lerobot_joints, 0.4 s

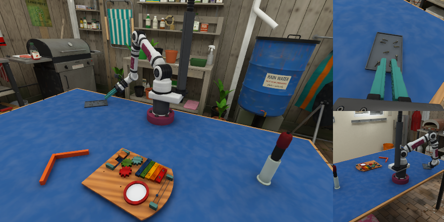R joints 122 53 114 75 63 -2, -38 -436 43, 60 -57 -57, -68 -73 1, 10. Camera 786 292 485, -85 -28 -46, -34 94 7
{"j1.pos": 121.5, "j2.pos": 52.9, "j3.pos": 114.0, "j4.pos": 75.4, "j5.pos": 62.8, "j6.pos": -1.7, "grip.pos": 12}

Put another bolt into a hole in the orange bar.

{"j1.pos": 122.2, "j2.pos": 55.1, "j3.pos": 113.0, "j4.pos": 77.3, "j5.pos": 62.5, "j6.pos": -2.4, "grip.pos": 12}
